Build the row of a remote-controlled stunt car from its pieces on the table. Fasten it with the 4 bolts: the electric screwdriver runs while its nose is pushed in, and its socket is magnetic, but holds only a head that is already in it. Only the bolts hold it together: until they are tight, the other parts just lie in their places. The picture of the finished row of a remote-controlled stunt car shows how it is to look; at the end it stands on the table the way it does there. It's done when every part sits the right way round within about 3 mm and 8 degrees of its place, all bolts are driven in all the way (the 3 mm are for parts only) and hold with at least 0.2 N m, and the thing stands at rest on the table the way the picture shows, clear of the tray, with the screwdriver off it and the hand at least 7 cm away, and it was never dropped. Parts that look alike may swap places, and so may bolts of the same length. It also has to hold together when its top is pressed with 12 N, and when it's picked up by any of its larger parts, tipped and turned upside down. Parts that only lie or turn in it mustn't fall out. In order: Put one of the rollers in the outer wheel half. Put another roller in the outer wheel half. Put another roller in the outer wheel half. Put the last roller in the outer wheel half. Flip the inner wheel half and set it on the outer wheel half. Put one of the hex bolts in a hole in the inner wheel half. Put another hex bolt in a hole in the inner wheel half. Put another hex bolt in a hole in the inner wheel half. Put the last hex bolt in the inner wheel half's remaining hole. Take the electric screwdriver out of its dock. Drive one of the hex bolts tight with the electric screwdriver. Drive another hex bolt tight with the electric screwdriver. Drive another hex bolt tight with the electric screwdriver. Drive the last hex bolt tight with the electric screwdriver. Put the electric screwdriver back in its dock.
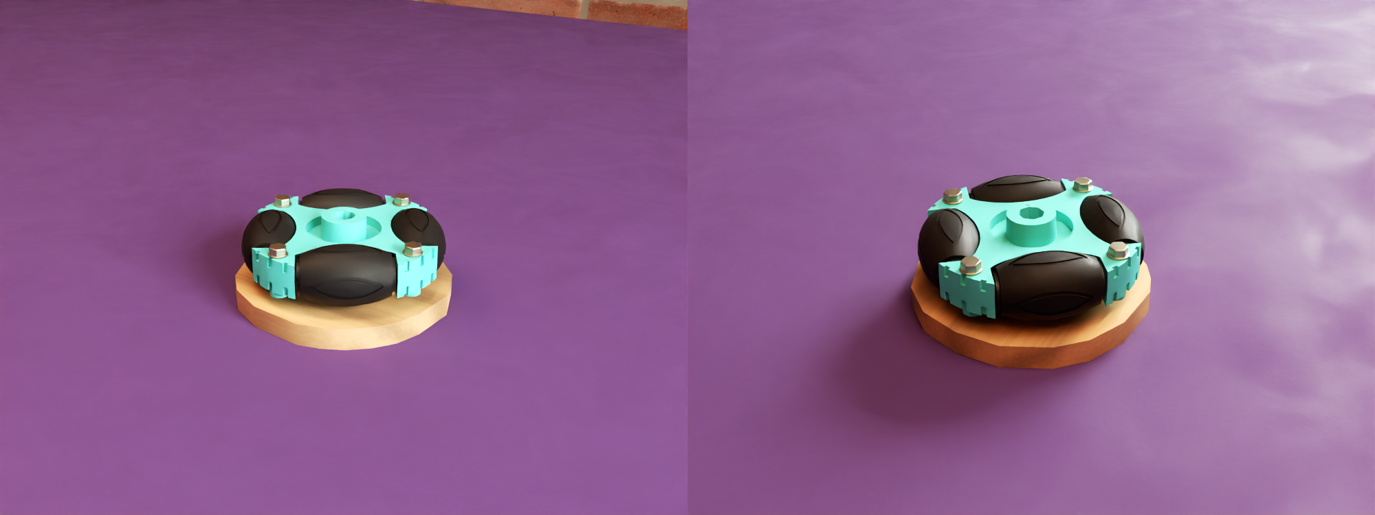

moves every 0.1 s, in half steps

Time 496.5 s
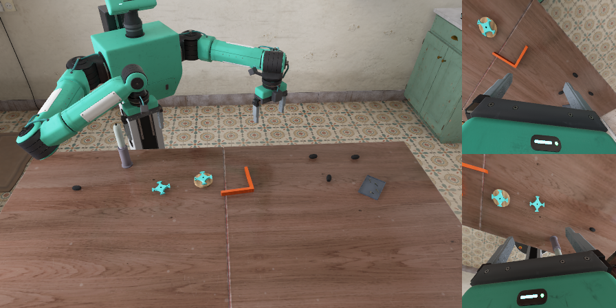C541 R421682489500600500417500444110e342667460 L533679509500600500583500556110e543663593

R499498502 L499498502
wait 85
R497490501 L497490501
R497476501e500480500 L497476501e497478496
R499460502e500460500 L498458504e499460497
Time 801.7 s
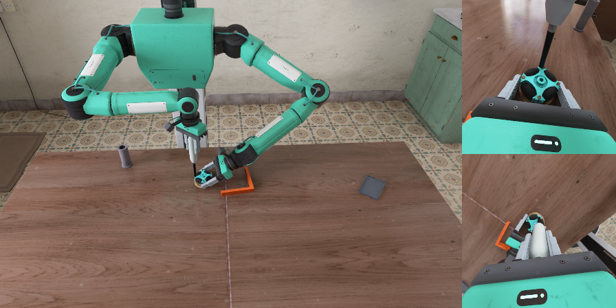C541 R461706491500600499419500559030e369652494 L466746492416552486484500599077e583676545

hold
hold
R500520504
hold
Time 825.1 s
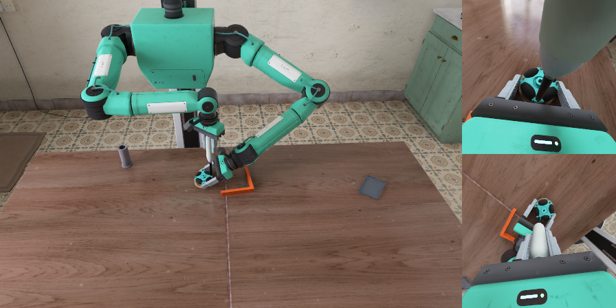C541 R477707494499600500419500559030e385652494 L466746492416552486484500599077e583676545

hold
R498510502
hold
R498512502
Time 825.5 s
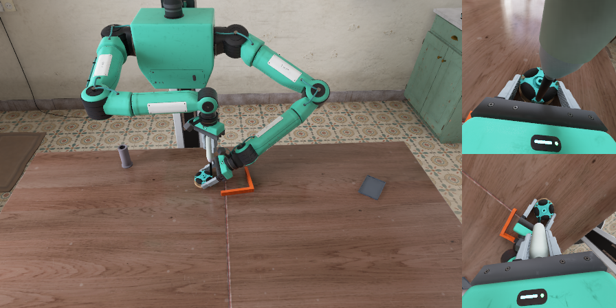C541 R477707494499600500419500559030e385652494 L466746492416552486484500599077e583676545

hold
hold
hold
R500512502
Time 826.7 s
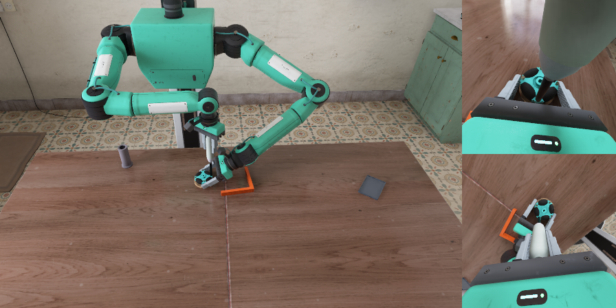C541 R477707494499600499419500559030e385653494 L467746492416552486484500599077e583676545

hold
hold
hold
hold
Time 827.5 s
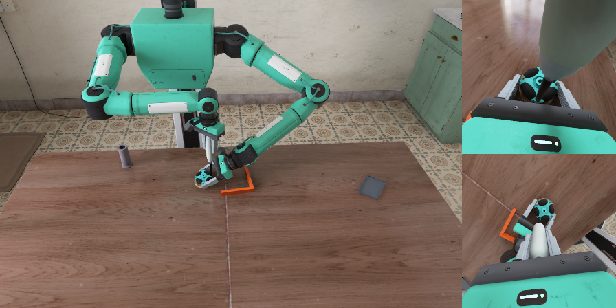C541 R477708494499600499419500559030e385653494 L467746492416552487484500599077e583676545

hold
hold
hold
hold
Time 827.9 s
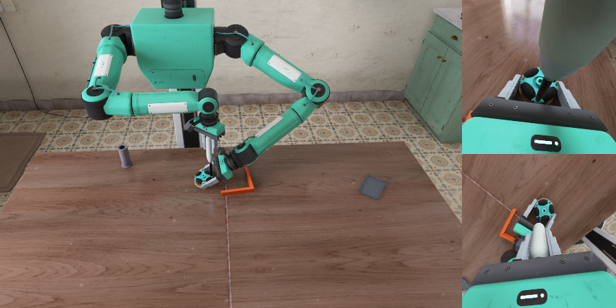C541 R477708494499600499419500559030e385653494 L467746492416552486484500599077e583676545

R498508502
R498500502
R498492502
R498486502
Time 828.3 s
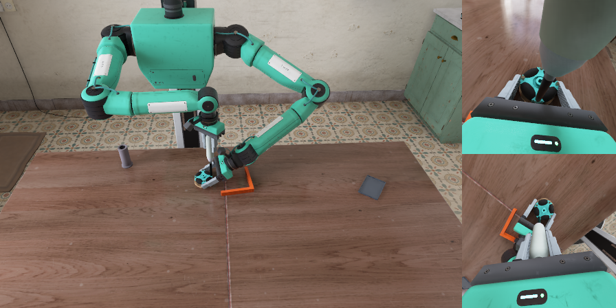C541 R477706494499600500419500559030e385652494 L467746492416552486484500599077e583676545

R496482502
R494470497
R487466487
R477472470
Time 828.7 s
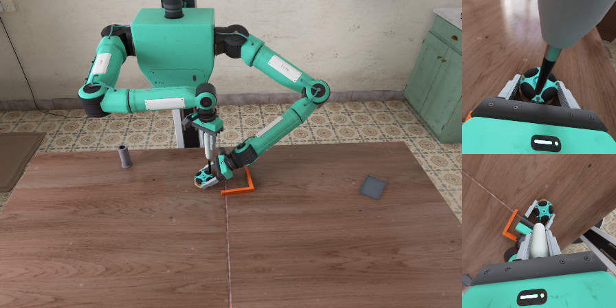C541 R476701492500600500419500559030e383650493 L467746492416552486484500599077e583676545

R469478459
R474490463
R481504476
R491506491
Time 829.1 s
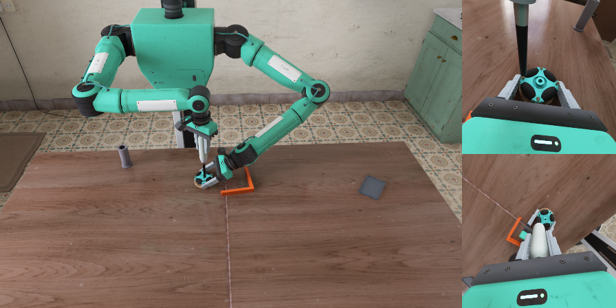C541 R471701485500600500419500559030e379648493 L467746492416552486484500599077e583676545

R496502498
hold
hold
R498496502500498500500
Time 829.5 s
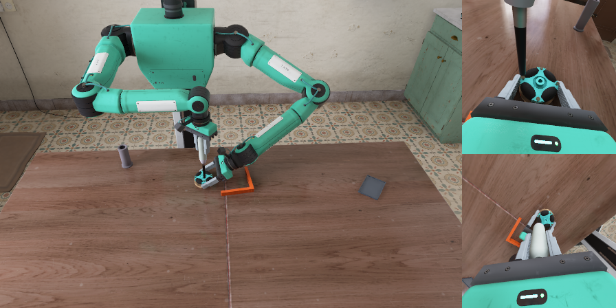C541 R471701485500600500419500559030e378649493 L467746492416552486484500599077e583676545

hold
hold
hold
hold
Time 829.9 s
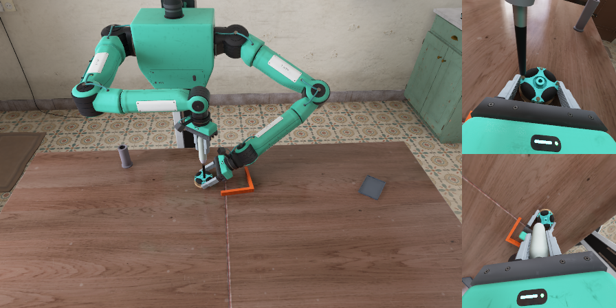C541 R471701485499600500419500558030e379648493 L467746492416552486484500599077e583676545

hold
hold
hold
hold
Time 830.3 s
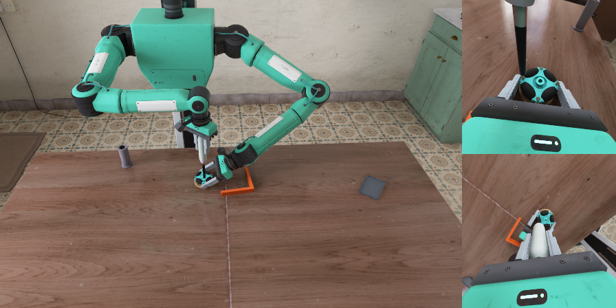C541 R471701485499600500419500558030e379648493 L466746492416552486484500599077e583676545

hold
hold
hold
hold
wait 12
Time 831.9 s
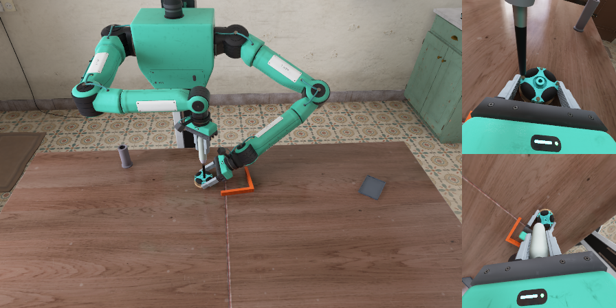C541 R471701485499600500419500558030e379648493 L466746492416552486484500599077e583676545

R498502500
R496506500
R494508501
R494508503
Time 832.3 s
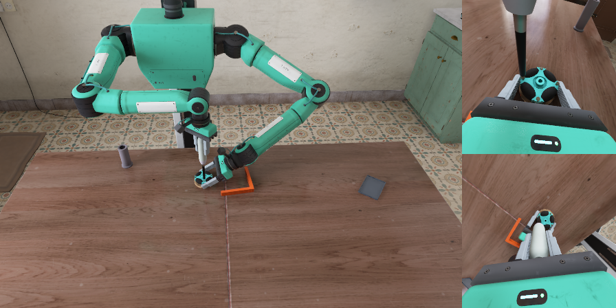C541 R471702485500600500419500558030e378649493 L466746492416552486484500599077e583676545

R496508502
R498504500
R498502500
R498502500
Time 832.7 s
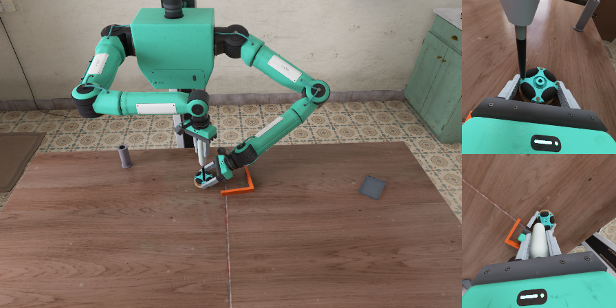C541 R470704485500600500419500558030e378650493 L466746492416552486484500599077e583676545

R498504500
R496504500
R496504502
R496506500
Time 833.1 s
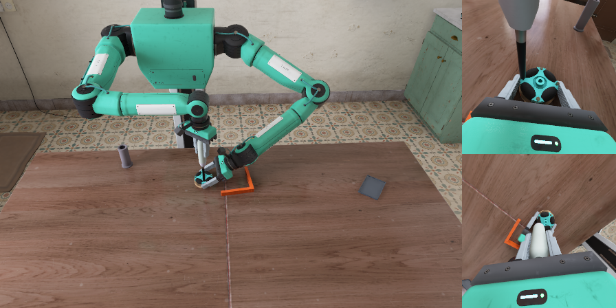C541 R470705485500600500419500558030e378651493 L466746492416552486484500599077e583676545

R498510500
R498510500
R498512502
R498514502
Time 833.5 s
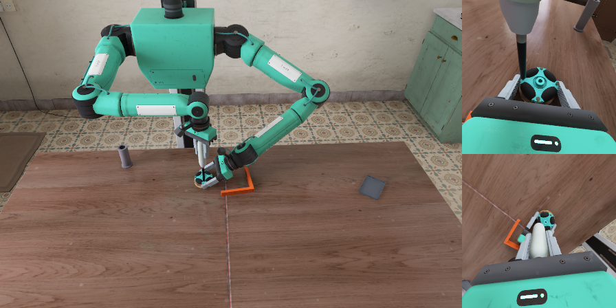C541 R470706485499600500419500558030e378651493 L466746492416552486484500599077e583676545

R498514502
hold
R498510504
hold
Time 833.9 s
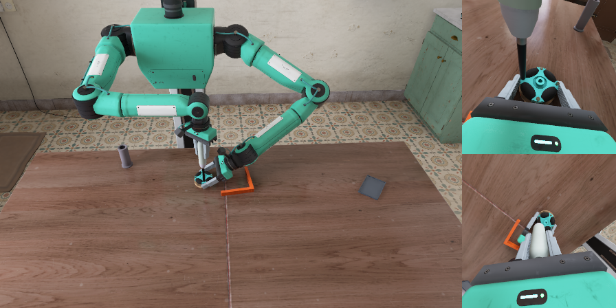C541 R470706485499600499419500558030e378651493 L466746492416552487484500599077e583676545

R498512502
hold
hold
hold
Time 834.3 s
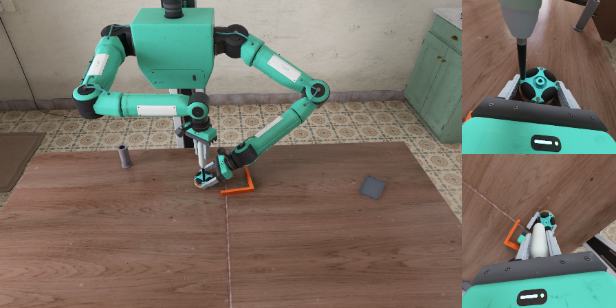C541 R470706485499600499419500558030e378651493 L466746492416552487484500599077e583676545

hold
hold
hold
R498512502
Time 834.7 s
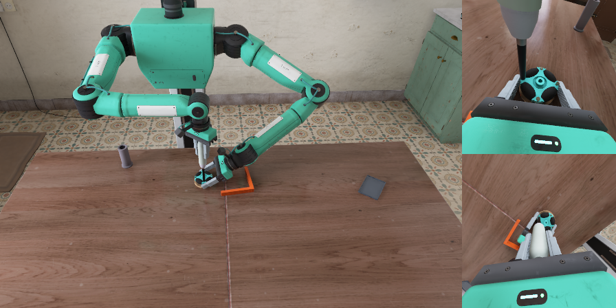C541 R470706485499600499419500558030e378651493 L466746492416552486484500599077e583676545

hold
hold
hold
hold
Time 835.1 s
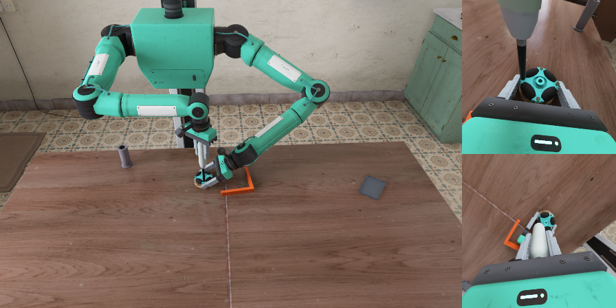C541 R470707485499600499419500558030e378652493 L466746492416552487484500599077e583676545

hold
hold
hold
hold
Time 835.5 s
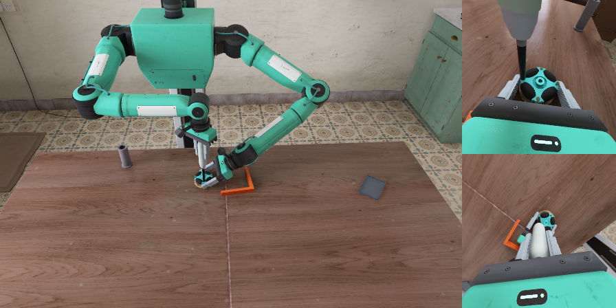C541 R470707485499600499419500558030e378652493 L466746492416552486484500599077e583676545

R498512500
hold
hold
R496514502
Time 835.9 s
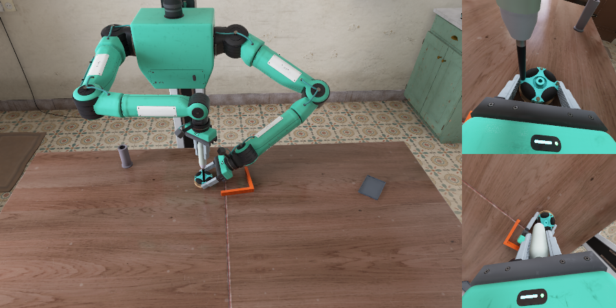C541 R470707485499600500419500558030e378652494 L466746492416552487484500599077e583676545

hold
hold
R498512502
hold
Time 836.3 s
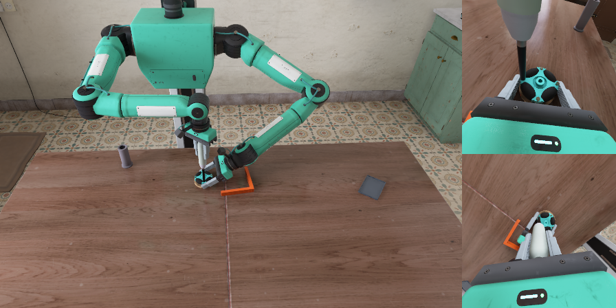C541 R470707485500600500419500558030e378652494 L466746492416552487484500599077e583676545

R498512502
R498514502
hold
hold
